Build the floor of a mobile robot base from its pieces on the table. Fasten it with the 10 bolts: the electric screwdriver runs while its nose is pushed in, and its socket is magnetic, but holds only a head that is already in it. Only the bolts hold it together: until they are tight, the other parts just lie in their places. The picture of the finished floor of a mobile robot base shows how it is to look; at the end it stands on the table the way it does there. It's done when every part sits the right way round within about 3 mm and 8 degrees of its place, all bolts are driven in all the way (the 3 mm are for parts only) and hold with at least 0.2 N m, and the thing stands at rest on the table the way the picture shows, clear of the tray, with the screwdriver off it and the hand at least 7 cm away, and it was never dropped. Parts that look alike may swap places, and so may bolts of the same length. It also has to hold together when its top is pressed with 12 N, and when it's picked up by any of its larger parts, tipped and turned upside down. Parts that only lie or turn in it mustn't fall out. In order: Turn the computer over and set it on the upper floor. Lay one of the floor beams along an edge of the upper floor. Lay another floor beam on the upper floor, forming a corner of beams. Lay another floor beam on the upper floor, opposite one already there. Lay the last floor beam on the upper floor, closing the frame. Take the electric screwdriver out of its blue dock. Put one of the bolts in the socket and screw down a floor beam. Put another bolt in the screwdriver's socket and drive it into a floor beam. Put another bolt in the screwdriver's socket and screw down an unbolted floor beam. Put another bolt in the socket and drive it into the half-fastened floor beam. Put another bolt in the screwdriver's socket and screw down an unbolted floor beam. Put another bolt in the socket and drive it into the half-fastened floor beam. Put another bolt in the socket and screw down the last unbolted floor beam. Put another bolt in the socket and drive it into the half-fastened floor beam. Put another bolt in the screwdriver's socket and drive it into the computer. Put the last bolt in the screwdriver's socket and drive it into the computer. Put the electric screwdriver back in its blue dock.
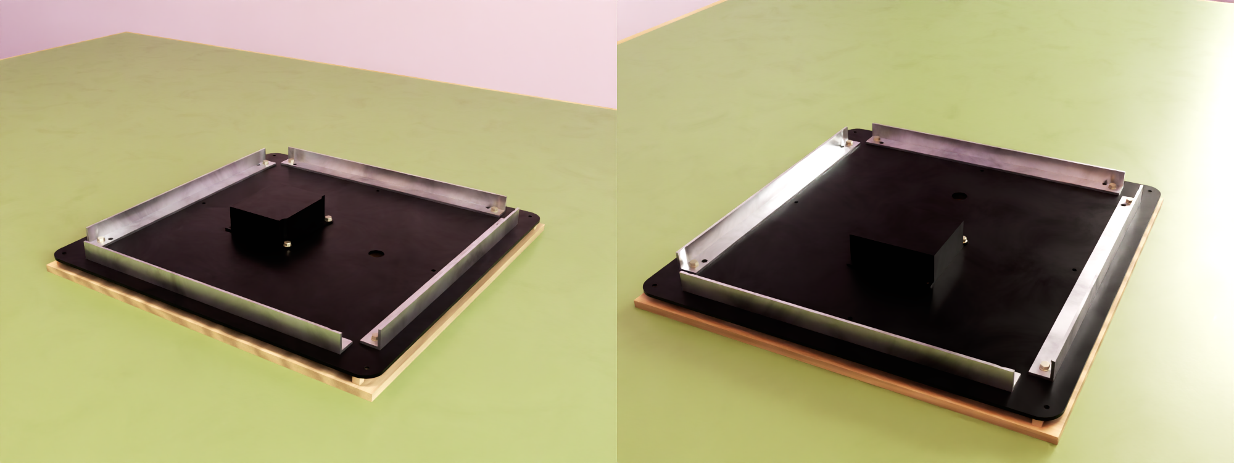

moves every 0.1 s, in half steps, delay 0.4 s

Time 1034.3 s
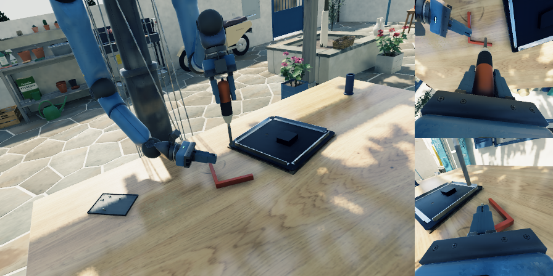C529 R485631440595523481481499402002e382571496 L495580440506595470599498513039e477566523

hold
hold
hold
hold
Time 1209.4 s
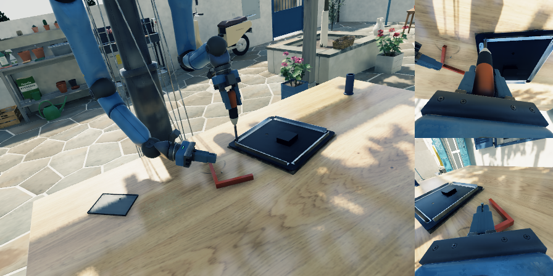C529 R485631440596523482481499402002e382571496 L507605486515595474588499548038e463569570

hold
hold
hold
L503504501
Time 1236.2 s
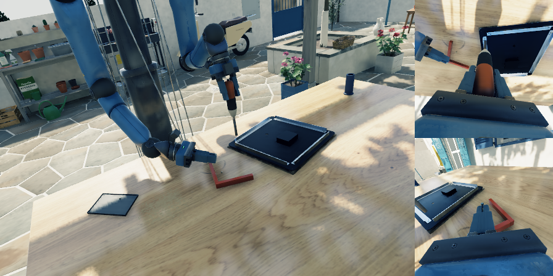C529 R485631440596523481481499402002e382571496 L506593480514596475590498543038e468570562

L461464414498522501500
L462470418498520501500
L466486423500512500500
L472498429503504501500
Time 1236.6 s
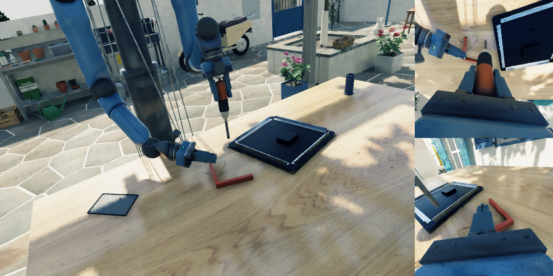C529 R485631440596523481481499402002e382571496 L496585460508597476597498523038e475570539

L480502450
L487500471
L496498489
hold
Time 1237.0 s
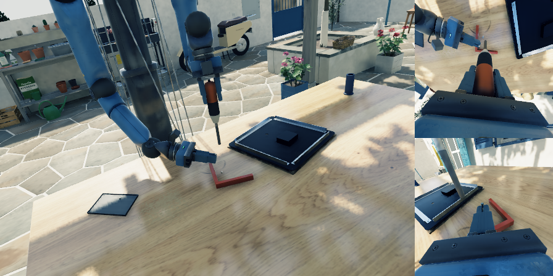C529 R485631440596523481481499402002e382571496 L488581442504597475599498511038e476566523

hold
hold
hold
hold
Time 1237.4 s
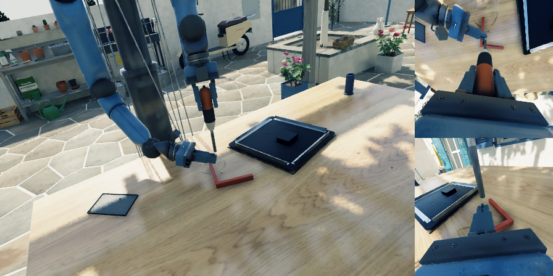C529 R485631440596523482481499402002e382571496 L486582436504597476599499511038e476564519

hold
hold
hold
hold
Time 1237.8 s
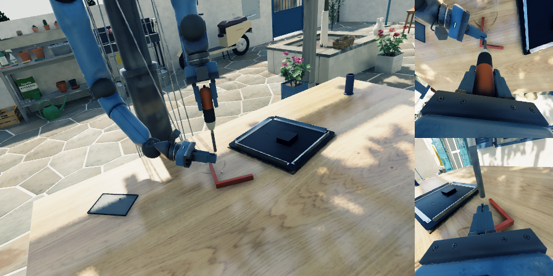C529 R485631440596523482481499402002e382571496 L486582436504597476599499512038e476564520

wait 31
L499498503
L498500505
L496504508
L498508505
L499508503
L498504501
R500498500
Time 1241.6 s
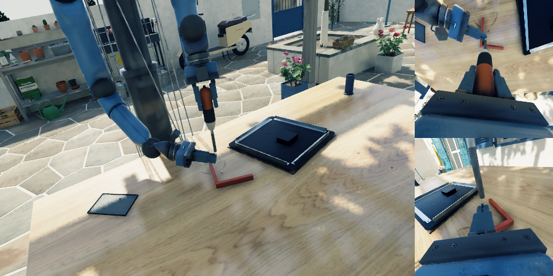C529 R485631440596523482481499402002e382571496 L486582437504597476599499512038e476565521

hold
hold
hold
hold
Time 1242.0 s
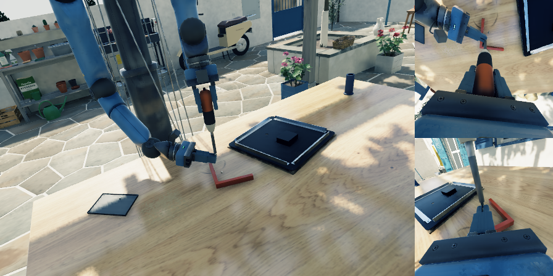C529 R485631440596523482481499402002e382571496 L485584437504597475599499512038e475565521

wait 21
L501498502
L501500502
L501502502
L501504502
L501506502
L500506500
L500506500
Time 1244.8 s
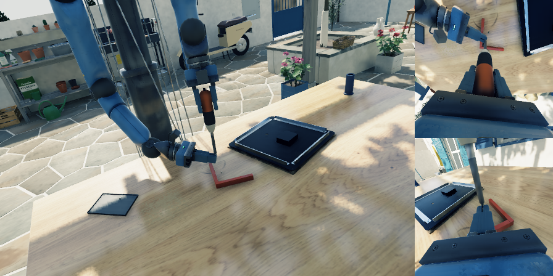C529 R485631440596523482481499402002e382571496 L485585437504597476599499512038e475565522

R500494500501500496500 L498506501
R500494500499500492500 L498506501
R503494501497498486500 L498506501
R504492501496498482500 L500508500
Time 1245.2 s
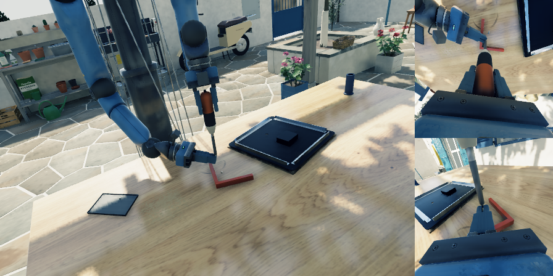C529 R485632440595524481481499402002e382571496 L486586437504597476599499512038e475565522

R504492499495500481500
R504494499496500478500 L498506501
R503494501497500480500
R503494501496500484500
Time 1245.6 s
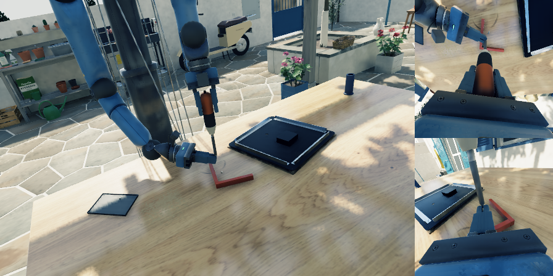C529 R485631440597517482482499402002e385570493 L485586437504597476599499512038e475566522

R503496501497500491500 L500502500
R500496500
hold
L501504502
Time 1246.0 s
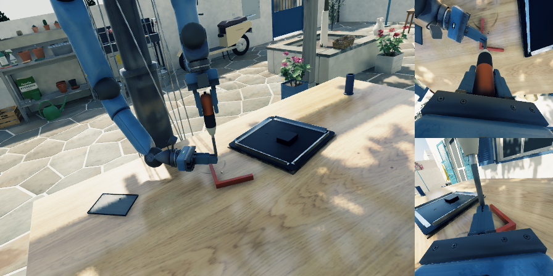C529 R486631440598503481481500402002e391569487 L485587437504597476599499512038e475566523

L499500504
L499496503
L499496503
hold
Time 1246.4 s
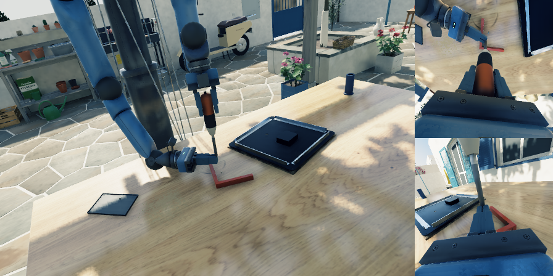C529 R486631439598501481481499402002e392568486 L486587437504597476599499512038e475566522

hold
hold
hold
hold
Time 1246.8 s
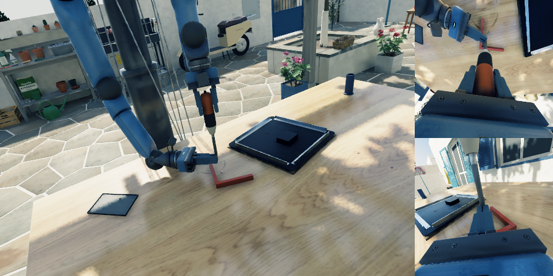C529 R486631440598500481481499402002e392568486 L486586437504597475599499512038e475566523

hold
hold
hold
hold
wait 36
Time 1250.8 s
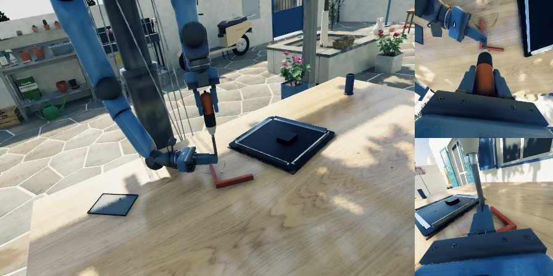C529 R486631440598500481481499402002e392568486 L486586437504597475599499512038e475566523

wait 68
R500498500500500500515
R500498500500500500507
hold
hold
R499500503500500500497
R499500503500500500497
hold
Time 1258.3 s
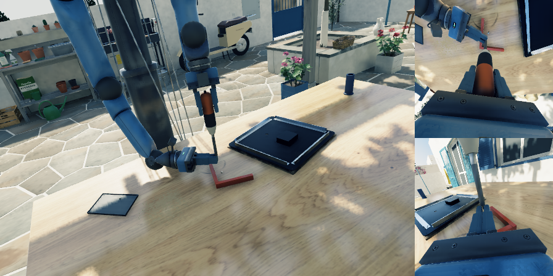C529 R486631439598500481481499402017e392568486 L486587437504597475599499512038e475566523

R489500504 L501488502
R479498506497500499497 L502478506
R473492508481494500500 L509482524500494500500
R474482510461488504506 L520492548500490500500
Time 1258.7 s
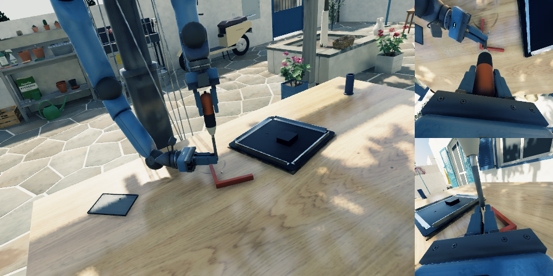C529 R486631440598500481481499402013e392568486 L486587437504597475599499512038e475566523

R484476514443484506500 L531504569500486500500
R499470515430482506500 L540512581502482499500
R503472514425480506500 L543516584502480499500
R498478513425478506500 L543516582500480500500
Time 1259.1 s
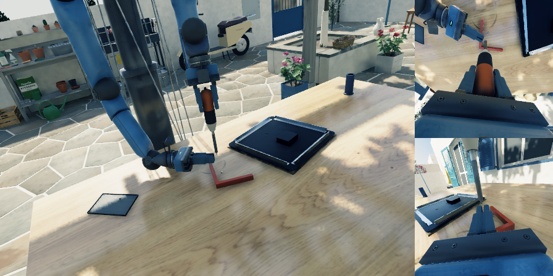C529 R481630441599499484484489402010e387570489 L487584441505597476599499515038e476567526

R494484513427476503500 L540518581500482500500
R491486512427476503500 L539518584502482499500
R489490510426476501500 L537514584502480499500
R484496510426474501500 L536512583500482500500
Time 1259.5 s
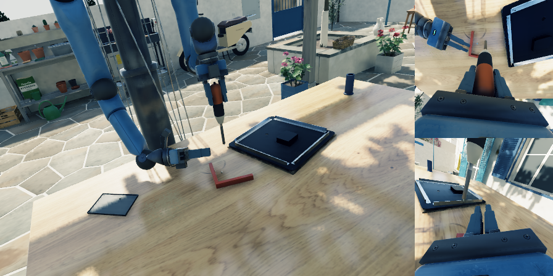C529 R480625444600499497497445416011e386570490 L495586456507597477597499526038e475569537

R482500509427472499500 L531520568500486500500
R477504506427472499500 L521528548502490499500
R474508503427470499500 L509528524502494499500
R469512503430468500500 L501520508
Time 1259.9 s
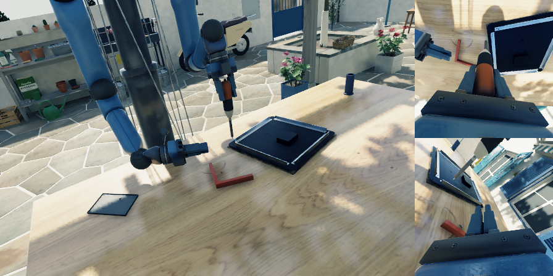C529 R478622446598506517511406467009e385570489 L505591477511597478591499541038e470571557

R464516500431466497500 L500510500
R459520498433462497500 L500502500
R453520494433460497500
R448522491435458498497
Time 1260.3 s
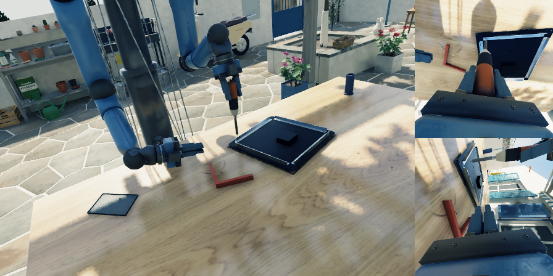C529 R472623448593519532511404525009e385570488 L509597486512597479588499547038e466570564

R442526487437454497500
R434528483437452497500
R427528482440448498507
R422528479444446499497
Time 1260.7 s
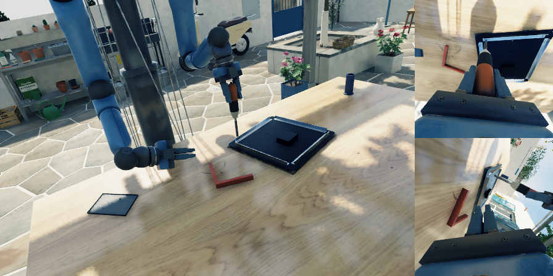C529 R462628446582537544494430571009e385569485 L509598486512597479588499547038e466570564

R415528476449442499500
R409524471452438502497
R402518471456438503500
R396516472463438503500
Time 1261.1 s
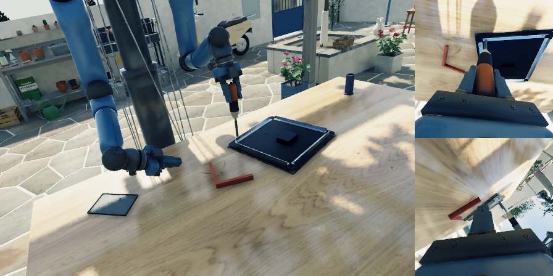C529 R447634442565557550461468586002e384569482 L509598486512597479588499547038e466570564

R395516474470438505500
R398512475475440507500
R406508476483446506500
R418504479489454506500
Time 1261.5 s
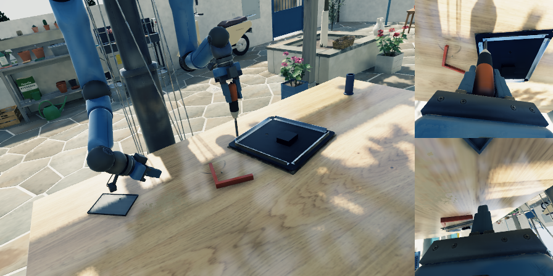C529 R426639436541575552425496565000e383568478 L509598486512597479588499547038e466570564

R441500485491466505500
R465498491495478504500
R484500497
R496500499498498501500
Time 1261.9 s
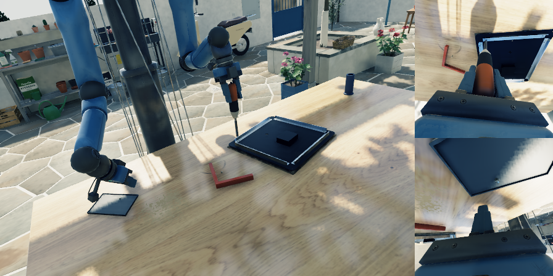C529 R404641431516584551404501528000e382567475 L509598486512597479588499547038e466570564

hold
hold
hold
hold
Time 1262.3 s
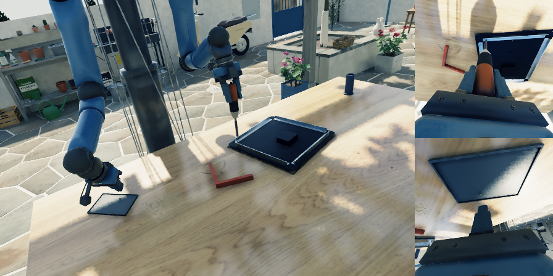C529 R397641429507586550401499515000e381567475 L509598486512597479588499547038e466570564

hold
hold
hold
hold
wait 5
